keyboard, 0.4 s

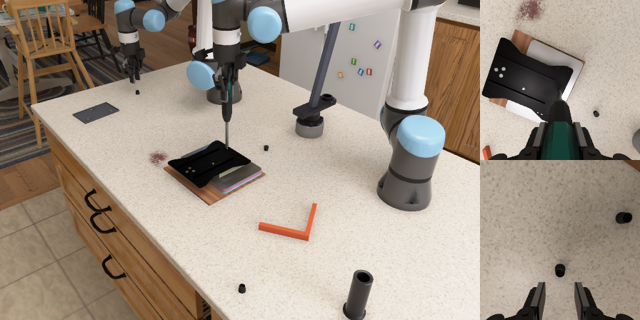R -430 680 1600, 1 100 0, 34 0 94, 32. L -33 513 1100, 0 100 0, 41 0 91, 28. Camera 761, 1 57 82, 100 -1 0

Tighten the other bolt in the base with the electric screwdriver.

L> f4 x28
